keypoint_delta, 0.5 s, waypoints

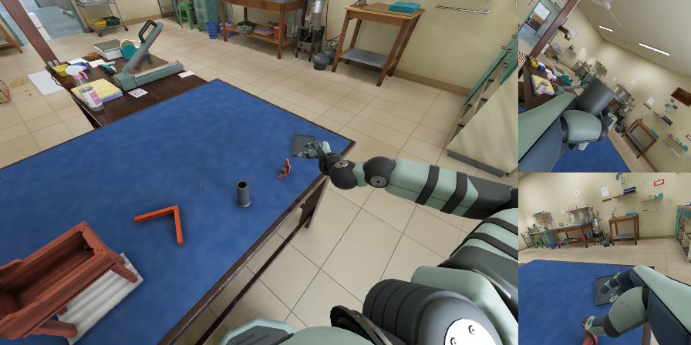R 144 448 499, -67 51 55, 63 0 77, 27, tips 13 12 104, 13 66 106, 5 36 62, -8 34 55. L -489 148 300, 85 -5 53, 53 3 -85, 0, tips 29 -55 85, 17 -31 59, 5 -30 58, -7 -27 53. Base. Head -23 48. Camera 1362, 0 74 67, 100 0 0

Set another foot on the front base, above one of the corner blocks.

R508569492501499500501499500t500500500i500500500m500500500r500500500 L500499500501501500501501500t500499500i501493488m499491490r498490491 B500500500 E501500
